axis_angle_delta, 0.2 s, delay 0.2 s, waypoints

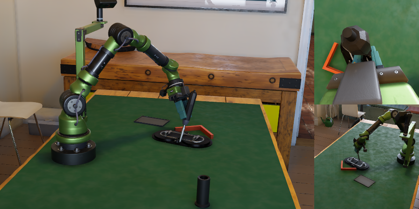R 412 219 884, 36 -40 -84, -50 -85 18, 28. Camera 495 -1532 1449, -11 95 -29, 99 12 3

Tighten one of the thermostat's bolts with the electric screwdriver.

position: 1.9 0.4 -0.5; rotation: -0.28 0.95 0.16 9.1; gripper: 0.0
